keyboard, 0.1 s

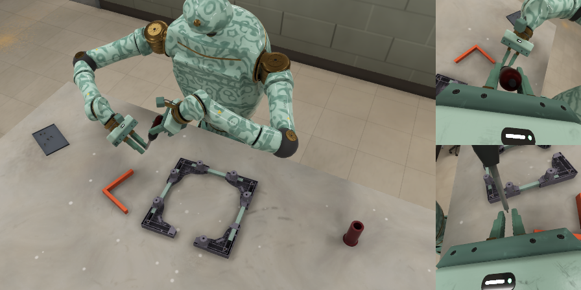R -274 1038 914, 72 60 -35, -44 1 -90, 16. L -209 892 882, -72 65 23, 21 -10 97, 32. Base. Camera 1134, 0 74 67, 100 0 0

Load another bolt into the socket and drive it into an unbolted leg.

R> x1 L> x10
